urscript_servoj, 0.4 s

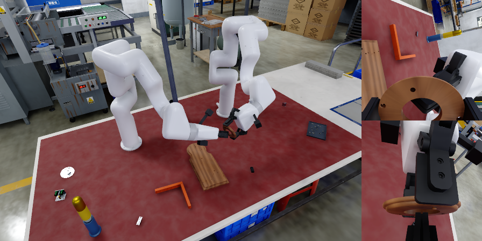R joints 51 2 -20 138 111 50 7, 441 46 209, 18 93 -33, 86 1 50, 0. L joints 33 -9 -24 149 91 59 -65, 437 89 214, 19 -92 -33, -22 -37 90, 78. Camera 1057 -404 858, -74 30 -60, 41 91 -6
servoj([0.8916, 0.0357, -0.3550, 2.4138, 1.9444, 0.8653, 0.1276]) # right
rq_move(255) # right
servoj([0.5775, -0.1578, -0.4180, 2.5992, 1.5908, 1.0329, -1.1363]) # left
rq_move(31) # left

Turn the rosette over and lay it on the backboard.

servoj([0.8960, 0.0496, -0.3482, 2.4037, 1.9646, 0.8639, 0.1116]) # right
rq_move(175) # right
servoj([0.5772, -0.1575, -0.4186, 2.5993, 1.5911, 1.0341, -1.1369]) # left
rq_move(60) # left
